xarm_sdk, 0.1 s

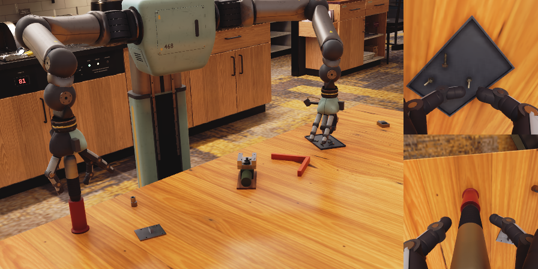R 527 -559 136, 0 0 -100, -18 98 0, 56, tips 0 -38 145, 23 103 129, 0 36 147, -23 102 129. L 438 423 25, 0 0 -100, -40 92 0, 13, tips 0 16 129, 23 -102 129, 0 -14 131, -23 -101 131. Base. Camera 1766 -872 660, -82 47 -32, 51 86 -6
right.set_servo_cartesian([526.6, -559.2, 136.3, -180.0, 0.0, -169.8])
right.set_gripper_position(378)
right.move_thumb(0.0, -38.1, 144.8)
right.move_index(23.0, 102.9, 128.9)
right.move_middle(0.0, 35.8, 146.7)
right.move_ring(-23.0, 102.1, 129.5)
left.set_servo_cartesian([437.6, 422.7, 24.7, 179.8, -0.1, -156.4])
left.set_gripper_position(88)
left.move_thumb(0.0, 16.3, 129.2)
left.move_index(23.0, -102.2, 129.0)
left.move_middle(0.0, -14.5, 131.1)
left.move_ring(-23.0, -100.8, 130.9)
base.move(0.0, 0.0, 0.0)

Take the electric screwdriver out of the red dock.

right.set_servo_cartesian([526.1, -559.3, 135.0, -179.9, 0.0, -169.8])
right.set_gripper_position(370)
right.move_thumb(0.0, -37.0, 144.9)
right.move_index(23.0, 102.5, 129.1)
right.move_middle(0.0, 34.7, 146.8)
right.move_ring(-23.0, 102.8, 128.8)
left.set_servo_cartesian([437.7, 422.6, 24.7, 179.7, -0.1, -156.4])
left.set_gripper_position(87)
left.move_thumb(0.0, 16.8, 129.2)
left.move_index(23.0, -101.5, 129.8)
left.move_middle(0.0, -14.3, 131.0)
left.move_ring(-23.0, -102.6, 129.2)
